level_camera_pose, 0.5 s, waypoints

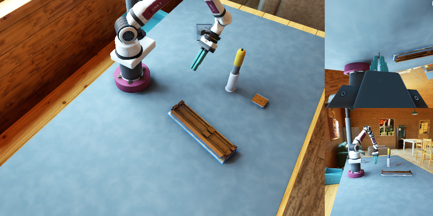R 147 871 902, -49 75 -45, 46 -22 -86, 6. Camera 946, 0 80 61, 100 0 0
R537718476451575455546478414006

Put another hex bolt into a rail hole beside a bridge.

R528718440444541428576491436000
